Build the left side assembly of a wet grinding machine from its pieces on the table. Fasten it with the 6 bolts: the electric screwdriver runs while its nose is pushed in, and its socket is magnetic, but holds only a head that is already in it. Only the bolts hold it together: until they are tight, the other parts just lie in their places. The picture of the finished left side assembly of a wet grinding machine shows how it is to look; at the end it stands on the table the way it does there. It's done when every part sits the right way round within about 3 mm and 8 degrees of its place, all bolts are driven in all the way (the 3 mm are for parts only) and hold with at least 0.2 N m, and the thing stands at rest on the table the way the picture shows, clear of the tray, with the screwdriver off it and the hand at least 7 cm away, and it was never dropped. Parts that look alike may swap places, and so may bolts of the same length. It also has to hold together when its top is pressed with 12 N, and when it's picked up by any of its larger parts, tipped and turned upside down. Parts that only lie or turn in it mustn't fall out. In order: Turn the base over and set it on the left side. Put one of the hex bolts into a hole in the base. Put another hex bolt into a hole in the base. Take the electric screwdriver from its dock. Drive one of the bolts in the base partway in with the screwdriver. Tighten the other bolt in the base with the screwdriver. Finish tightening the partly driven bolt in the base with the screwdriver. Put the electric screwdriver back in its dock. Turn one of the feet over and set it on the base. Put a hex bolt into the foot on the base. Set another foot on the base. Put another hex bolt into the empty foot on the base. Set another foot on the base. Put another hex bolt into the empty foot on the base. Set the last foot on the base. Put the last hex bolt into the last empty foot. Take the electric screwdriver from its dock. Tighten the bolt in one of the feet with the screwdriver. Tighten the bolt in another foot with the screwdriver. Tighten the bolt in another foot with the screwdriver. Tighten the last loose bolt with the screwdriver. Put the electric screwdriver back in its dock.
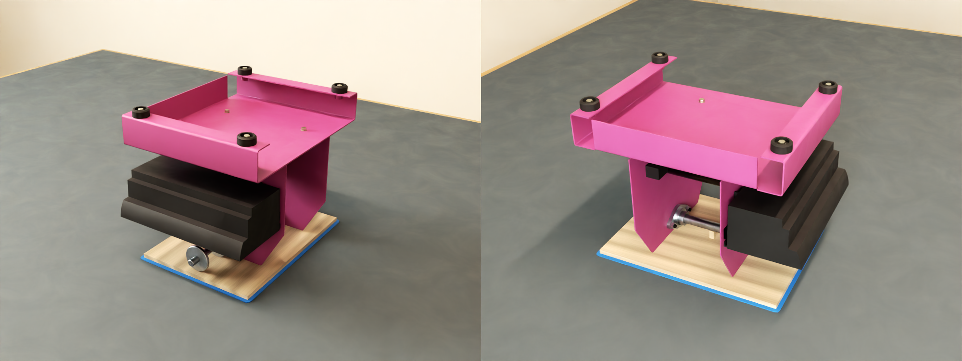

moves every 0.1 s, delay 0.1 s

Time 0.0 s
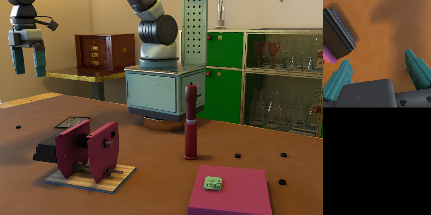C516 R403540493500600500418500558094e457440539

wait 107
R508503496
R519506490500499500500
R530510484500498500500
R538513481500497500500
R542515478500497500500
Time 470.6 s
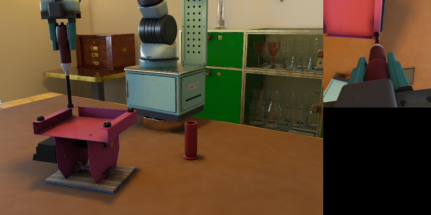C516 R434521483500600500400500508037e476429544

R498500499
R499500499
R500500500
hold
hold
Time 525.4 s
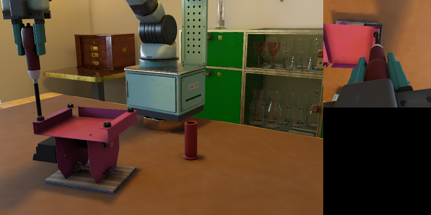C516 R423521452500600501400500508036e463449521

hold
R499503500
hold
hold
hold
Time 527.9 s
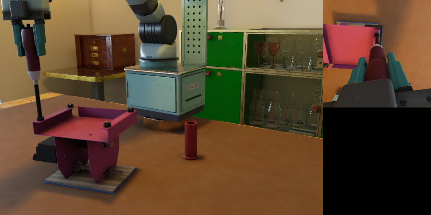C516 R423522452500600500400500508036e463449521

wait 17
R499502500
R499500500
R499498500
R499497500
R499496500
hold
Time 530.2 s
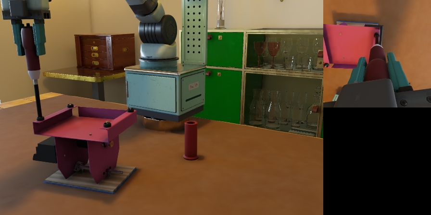C516 R423522452500600500400500508036e462449521

hold
hold
hold
hold
hold
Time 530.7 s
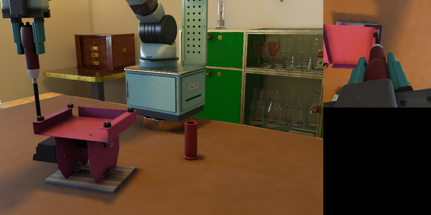C516 R422521452500600500400500508036e463449521

hold
hold
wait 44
R501498499
R502497499
R501499500
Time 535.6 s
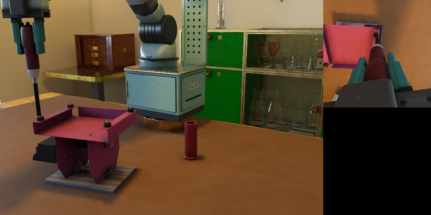C516 R423521451500600500400500508036e463449521

R500501500
R499502500
hold
R500499500
R500499500
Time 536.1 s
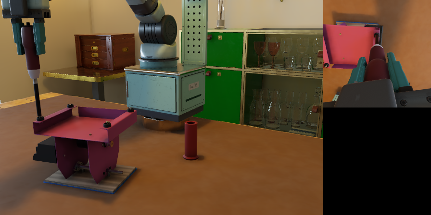C516 R423521451500600500400500508036e463449521

hold
hold
hold
hold
hold
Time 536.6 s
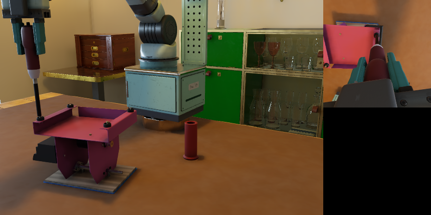C516 R423521451500600500400500508036e463449521

hold
hold
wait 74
R500498500
R500497501
R501498501
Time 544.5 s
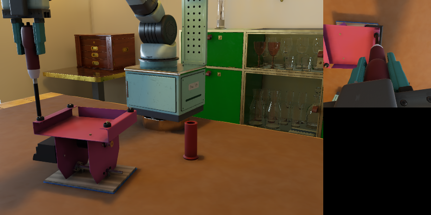C516 R423521451500600500400500508036e463449521

R501499502
R500500501
R499500501
R500501501
R501501500
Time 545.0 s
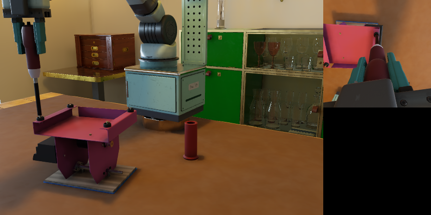C516 R423521452500600500400500508036e463449522

R500502500
R500499500
hold
hold
hold
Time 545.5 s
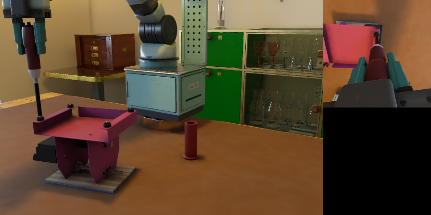C516 R423521452500600500400500508036e463449522

hold
hold
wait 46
R501500499
hold
R501501500
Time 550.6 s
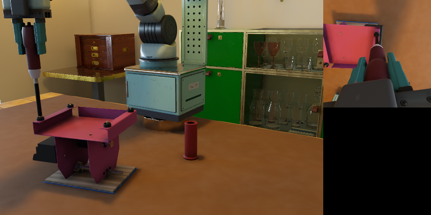C516 R423521452499600500400499508036e463449521

R501501500
hold
hold
R499500500
hold
hold
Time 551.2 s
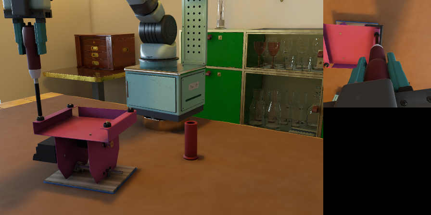C516 R423521452499600500400499508036e463449521

R500500501
hold
hold
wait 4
R500502500
R500503500
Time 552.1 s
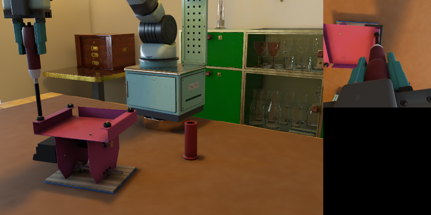C516 R423521452500600500400500508036e463448522

hold
R500503500
R500504500
hold
hold
hold
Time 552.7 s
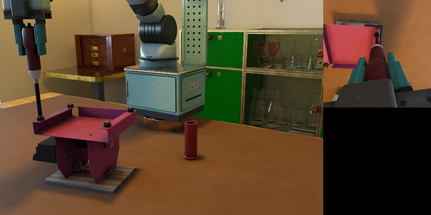C516 R423522452500600500400500508036e463449521

R499503501
R500504501
hold
hold
R500503500
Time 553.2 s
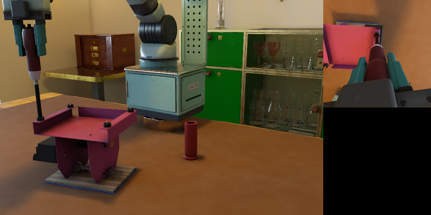C516 R423522452500600500400500508036e463449522

hold
hold
R500503500
hold
R500504501
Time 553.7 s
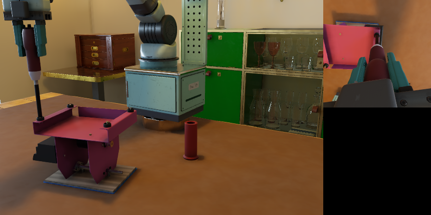C516 R423522452500600500400500508036e463449521

hold
hold
R500503500
hold
hold
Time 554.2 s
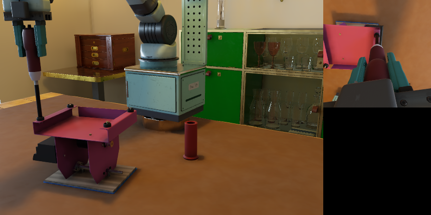C516 R423522452500600500400500508036e463449521

hold
hold
hold
hold
hold
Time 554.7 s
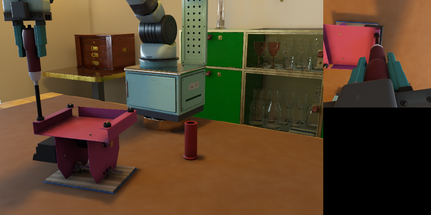C516 R423522452500600500400500508036e463449521

R500504500
hold
hold
hold
R500504501
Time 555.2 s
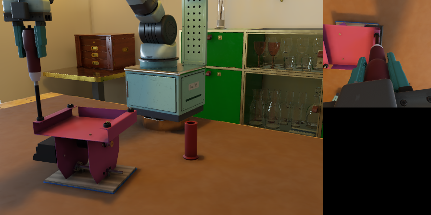C516 R423523452500600500400500508036e463449521

hold
hold
hold
R500504500
hold
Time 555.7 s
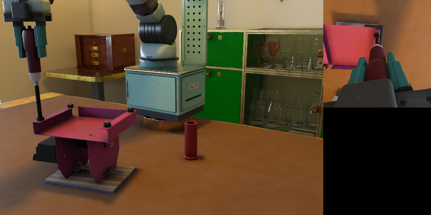C516 R423523452500600500400500508036e463449521

hold
hold
R500504500
hold
hold
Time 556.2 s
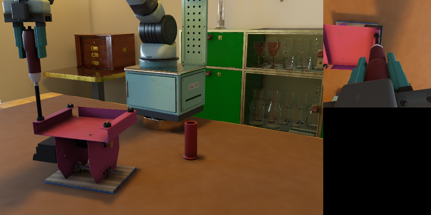C516 R423523452500600500400500508036e463449521

R500504501
hold
hold
hold
R500504500
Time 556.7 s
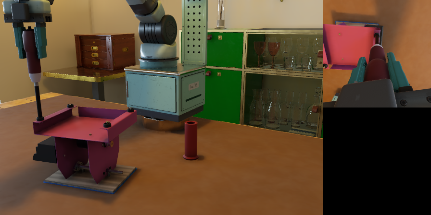C516 R423523452500600500400500508036e463449521

hold
hold
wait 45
R500500500
R501492500
R506486498
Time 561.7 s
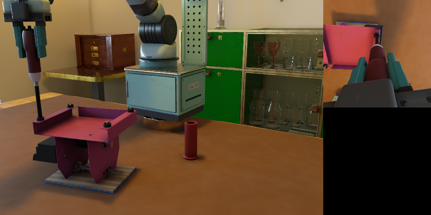C516 R423523452500600500400500508036e463449521

R515482495
R526485491
R539491486
R547495484
R550496482
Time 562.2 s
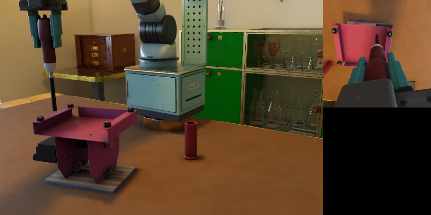C516 R437517447500600500400500508036e469446521

R549498482
R548498484
R548498485
R542497486
R536498488
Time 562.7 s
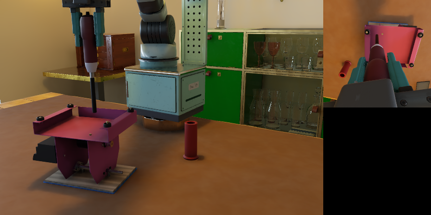C516 R461516439499600500400499509036e480445518

R522501493
R511503496
R505502498
R502501499
hold
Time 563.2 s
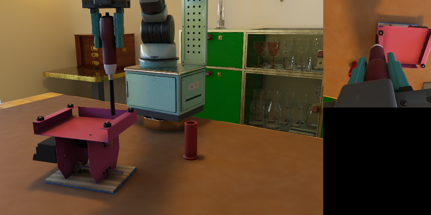C516 R472517435500600500400500508036e485446515

hold
R500499500
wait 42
R499499500
R498500501
R496501501
R495501501
R495501500
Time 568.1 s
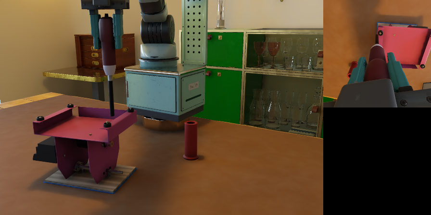C516 R472517436500600500400500508036e484446515

R495501500
R495501500
R495502501
R496502500
R498502500
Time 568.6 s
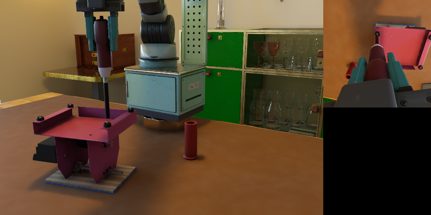C516 R469519436500600500400500508036e483447515

R500502500
R501502500
R501502500
R500502500
R500502500
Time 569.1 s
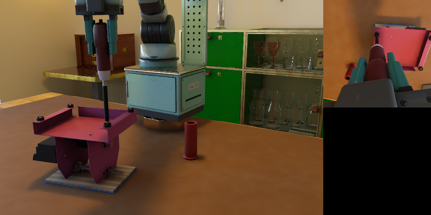C516 R469520436500600500400500508036e483447515

R500502500
R500502500
R500499500
hold
hold
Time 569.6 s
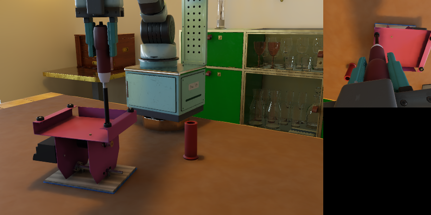C516 R469521436500600500400500508036e483447514

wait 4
R500499499
R500500499
hold
R499501501
hold
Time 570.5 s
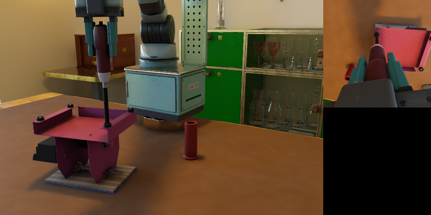C516 R469521436500600500400500508036e483447514

hold
R500501500500500500500
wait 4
R501500501
hold
R499500500
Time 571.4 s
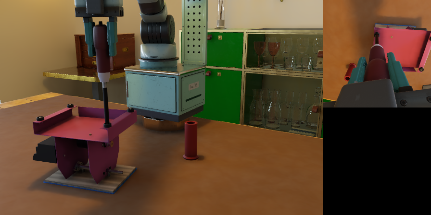C516 R468521436500600500400500508036e483447515

R498499499
R499500499
R502500499
R501500501
R499499502
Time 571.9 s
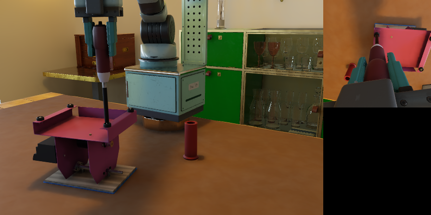C516 R468521436500600500400500508036e483447514

R498500500
R500500498
hold
R501500500
hold
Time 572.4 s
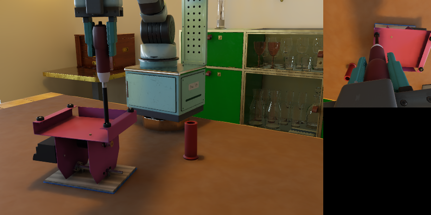C516 R468521436500600500400500508036e483447514

hold
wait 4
R500500501
hold
hold
R499499499
